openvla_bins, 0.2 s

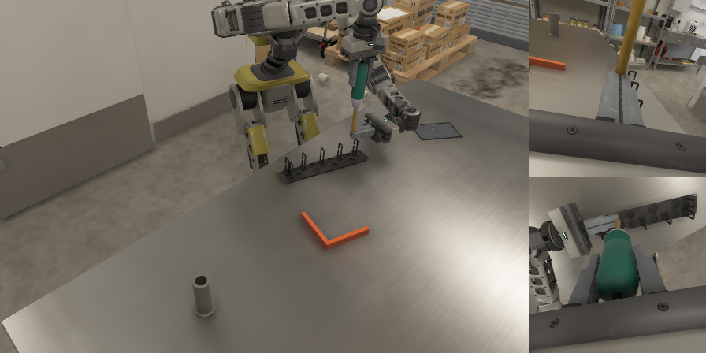R 259 -264 1182, 1 79 62, -91 26 -32, 36. L 269 -127 1294, -90 26 -35, -43 -56 71, 1. Base. Camera 1590, 0 -78 -62

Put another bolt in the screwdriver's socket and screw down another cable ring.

128 125 126 128 128 128 60 128 128 128 128 128 128 0 128 128 128
